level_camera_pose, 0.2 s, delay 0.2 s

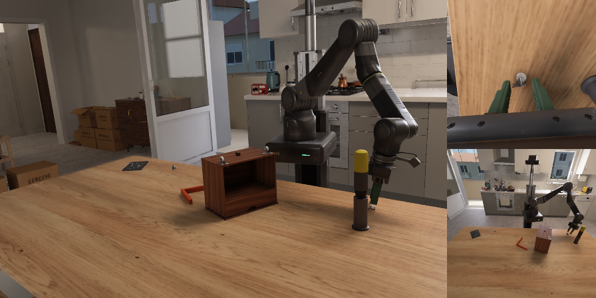R 449 462 1134, -17 98 8, -35 2 -94, 34. Base. Camera 503, -2 23 97, 100 7 0
R612615533483598508465502406034 B500500500

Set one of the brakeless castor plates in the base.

R614621533479598506474500403042
